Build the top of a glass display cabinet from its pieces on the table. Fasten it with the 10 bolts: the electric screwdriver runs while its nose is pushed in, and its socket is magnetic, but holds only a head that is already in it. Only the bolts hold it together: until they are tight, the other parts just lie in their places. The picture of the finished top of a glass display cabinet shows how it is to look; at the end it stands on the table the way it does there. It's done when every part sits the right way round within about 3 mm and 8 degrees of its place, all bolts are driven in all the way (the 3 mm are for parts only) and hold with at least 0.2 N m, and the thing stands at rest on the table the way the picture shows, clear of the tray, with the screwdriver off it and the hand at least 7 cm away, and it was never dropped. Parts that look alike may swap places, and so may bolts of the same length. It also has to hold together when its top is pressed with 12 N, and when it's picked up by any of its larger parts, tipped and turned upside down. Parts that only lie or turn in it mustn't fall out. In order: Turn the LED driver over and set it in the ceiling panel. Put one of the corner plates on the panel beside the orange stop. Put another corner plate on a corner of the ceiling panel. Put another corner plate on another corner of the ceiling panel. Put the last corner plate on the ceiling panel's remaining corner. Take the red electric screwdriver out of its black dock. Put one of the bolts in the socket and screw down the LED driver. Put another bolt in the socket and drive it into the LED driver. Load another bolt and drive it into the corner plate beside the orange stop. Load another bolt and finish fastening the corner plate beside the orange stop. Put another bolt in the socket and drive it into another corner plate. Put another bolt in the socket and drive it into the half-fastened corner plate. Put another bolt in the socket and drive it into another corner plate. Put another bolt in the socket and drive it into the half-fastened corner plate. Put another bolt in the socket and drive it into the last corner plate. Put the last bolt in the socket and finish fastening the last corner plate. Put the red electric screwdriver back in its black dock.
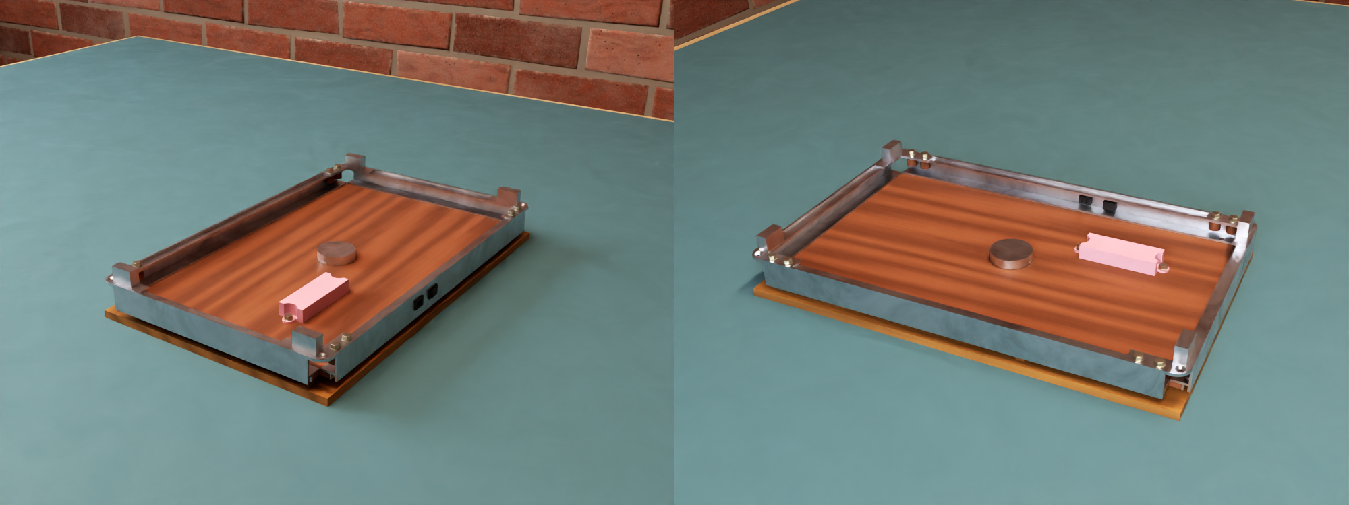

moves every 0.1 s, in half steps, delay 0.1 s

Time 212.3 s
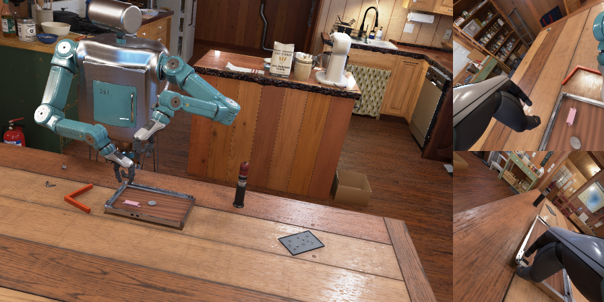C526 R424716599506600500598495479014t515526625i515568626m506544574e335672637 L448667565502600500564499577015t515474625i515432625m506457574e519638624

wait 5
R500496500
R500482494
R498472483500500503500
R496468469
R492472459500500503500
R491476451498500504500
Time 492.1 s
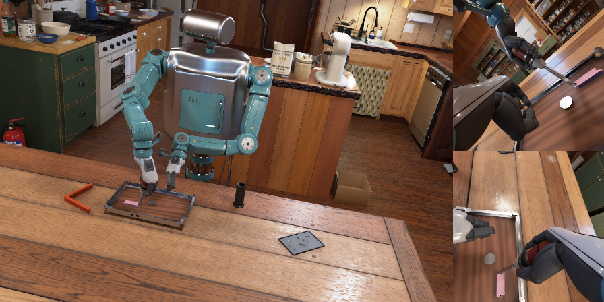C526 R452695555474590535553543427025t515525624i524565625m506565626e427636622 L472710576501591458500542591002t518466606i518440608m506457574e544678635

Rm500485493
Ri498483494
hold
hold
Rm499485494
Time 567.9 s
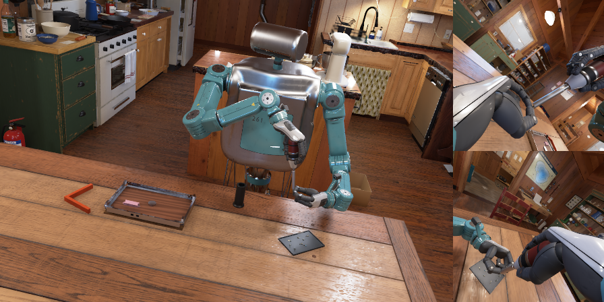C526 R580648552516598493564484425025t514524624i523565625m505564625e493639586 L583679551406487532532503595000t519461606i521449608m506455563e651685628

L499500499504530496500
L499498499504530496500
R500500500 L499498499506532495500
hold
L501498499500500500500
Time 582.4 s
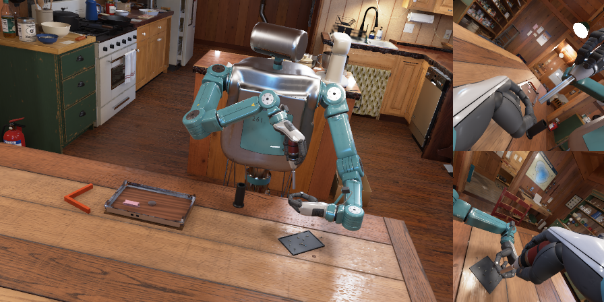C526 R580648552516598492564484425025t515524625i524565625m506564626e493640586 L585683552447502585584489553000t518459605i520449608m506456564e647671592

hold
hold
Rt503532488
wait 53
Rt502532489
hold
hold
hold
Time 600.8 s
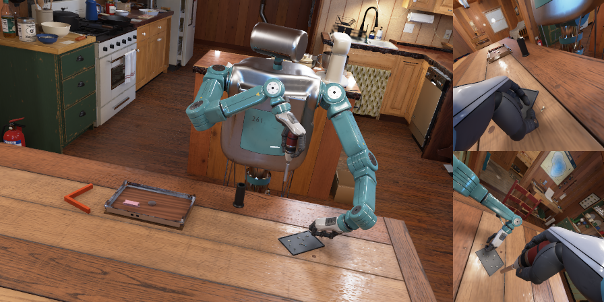C526 R575642552499600497571498430025t515524625i524565625m506564625e495629583 L620724547510594532597499474002t518466607i519440607m506457574e655662587

Rm500486494
Rt504535486
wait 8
Rt503534487
hold
hold
Rm499487495
hold
Ri498485495
Rm500486494
hold
hold
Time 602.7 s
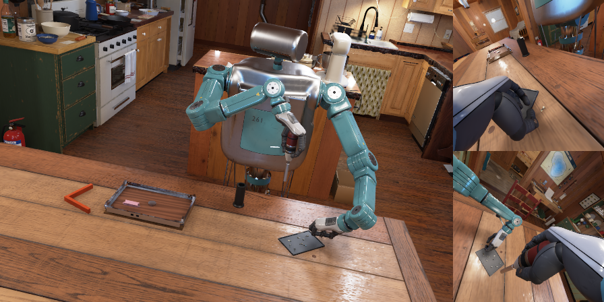C526 R575642552499600497571498430025t515524624i524565625m507564626e495629583 L620724547510594532597499474002t518466607i519440607m506457574e655662587

Rm499487494
Rt503533488
hold
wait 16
L503496503500494500500
L512480505500472500500
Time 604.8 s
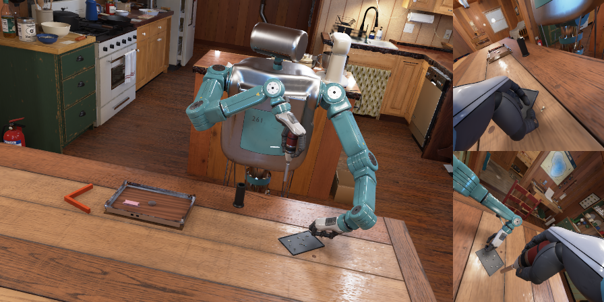C526 R575642552499600497571498430025t515524625i524565625m506564625e495629583 L620724547510594532597499474002t518466607i519440607m506457574e655662587

Rt503534487 L525464510500448500500
L533462516501428499500
L534472520501418499500
L533490524500414500500
L530506527499416501500
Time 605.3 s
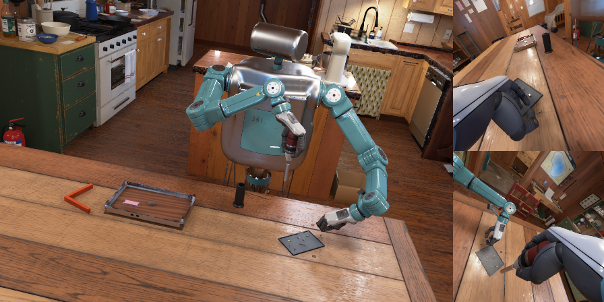C526 R575642552500600497571498430025t515524624i524565625m506564625e495629583 L627716551492594533595497531002t518466607i519440607m506457574e677662609

L528520526499422501500e559476598
L526530523499430501500
L523532517499440501500
L519528512499452501500
L511516506499474501500
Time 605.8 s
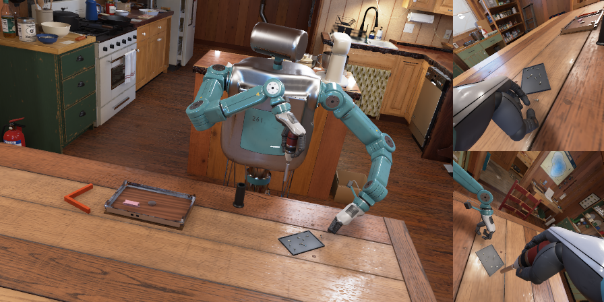C526 R575642552499600497571498430025t515524624i524565625m506564625e495629583 L632722556474594520558498582002t518466607i519440607m506457574e687658629

hold
L500500500500498500500
L500502500
hold
L500500500
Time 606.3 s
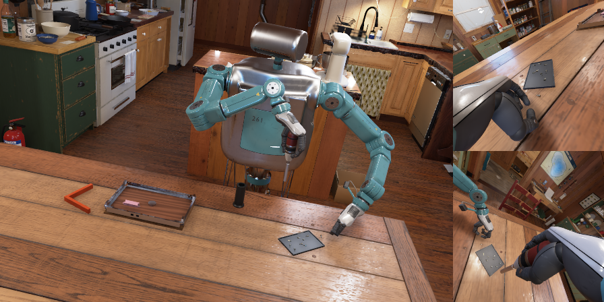C526 R575642552499600497571499430025t515524624i524565625m506564625e495629583 L633724557472594518551499586002t518466607i519440607m506457574e687658630

hold
hold
hold
hold
hold
hold
hold
hold
hold
hold
Rt504534487
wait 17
Ri497484494
hold
Rt503534487
hold
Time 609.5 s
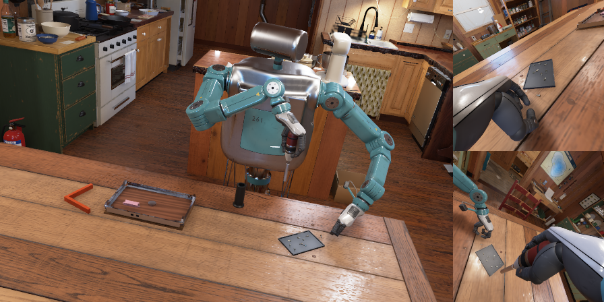C526 R575642552499600497571498430025t515524624i523565625m506564625e495629583 L633724557472594518551499586002t518466607i519440607m506457574e687658630

hold
Rm500486494
hold
hold
Rm499487495
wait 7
Rm500486494
hold
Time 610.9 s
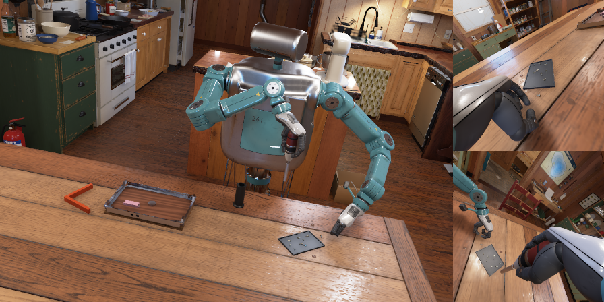C526 R575642552499600497571498430025t515524624i523565625m506564626e495629583 L633724557472594518551499586002t518466607i519440607m506457574e687658630

hold
hold
Rm499487495 L493492501500512500500
L481476503497536500500
Ri498485495 L470462503494558497500
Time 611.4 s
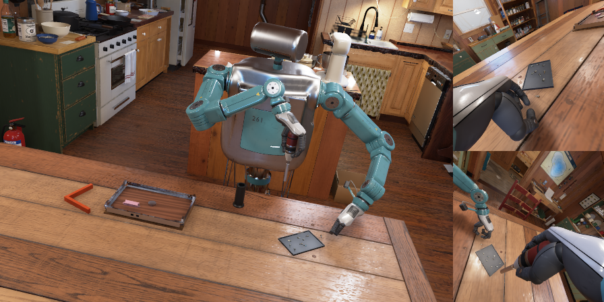C526 R575642552499600497571498430025t515524625i523565625m507564626e495629583 L632723557473594519557499582002t518466607i519440607m506457574e687658630

L463456507494574497500
L460460509496584496500
L458470511497590494500
L460480509497592494500
L463490509500592494500
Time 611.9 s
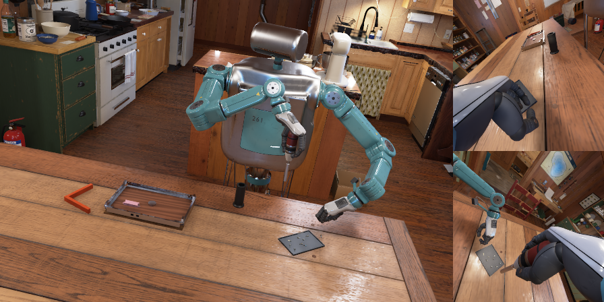C526 R575642552499600497571499430025t515524624i524565625m507564626e495629583 L623713559498596527599498516002t518466607i519440607m506457574e679660609

Rt503533487 L466500510502594493500
L467508511502594493500
L470514511503592494500
L471520513504592496500e428496433
L471524513504592496500e437478433
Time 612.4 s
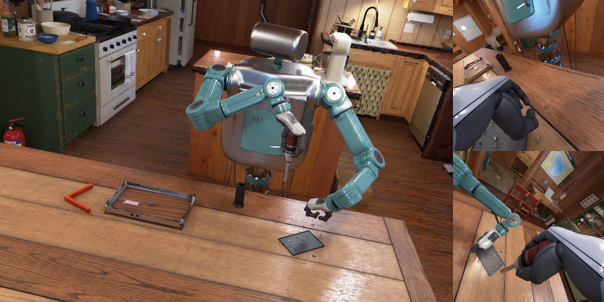C526 R575642552499600497571499430025t515524624i524565625m507564626e495629583 L616715562523595520577494436002t518466607i519440607m506457574e661662590

L475526511504588496500e441466435
Rt503534487 L482524510506582497500e445464442
L485524511506576497500e449468452
Rm499486494 L488524508504566499500e454476467
L491520508504556502500e460482477
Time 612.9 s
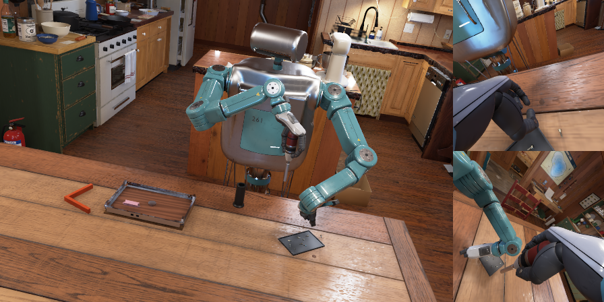C526 R575642552499600497571499430025t515524624i524565625m507564626e495629583 L612721563534594503519497402002t518466607i519440607m506457574e649655577

L493512507504540502500e472486484
L497506503503520500500
hold
hold
hold
hold
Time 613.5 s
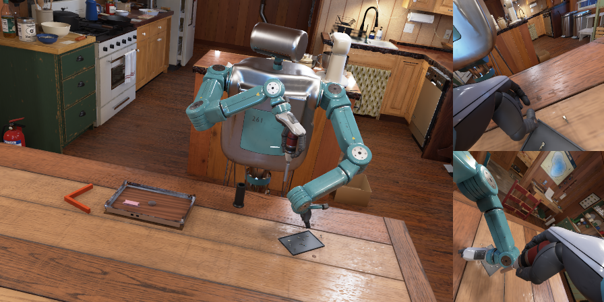C526 R575642552499600497571498430025t515524624i524565625m506564626e495629583 L610724563534594498495499400002t518466607i519440607m506457574e643652574

hold
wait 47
L503494500497486497500
L506484497493462493500
L509474498488440489500
L510470496486428488500
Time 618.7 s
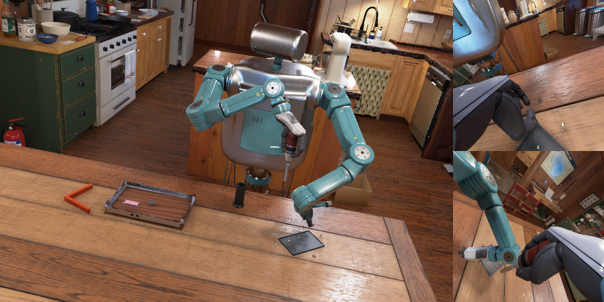C526 R575642552499600497571498430025t515524624i524565625m506564626e495629583 L612720563538592502520494402002t518466607i519440607m506457574e647651574

L513468494485420489500e564480515
L516470494483414493500
L519474494482412498500
L520480493480412499500
L522484494482412500500
